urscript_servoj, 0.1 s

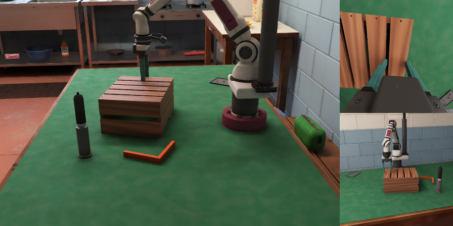R joints 24 30 96 -17 62 -28, 384 -170 910, 0 0 -100, -21 -98 0, 53. Camera 329 1348 1376, -3 -92 -39, -100 4 -2
servoj([0.4168, 0.5229, 1.6833, -0.2986, 1.0879, -0.4956])
rq_move(87)

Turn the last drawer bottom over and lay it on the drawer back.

servoj([0.4261, 0.4974, 1.6805, -0.3089, 1.1228, -0.5126])
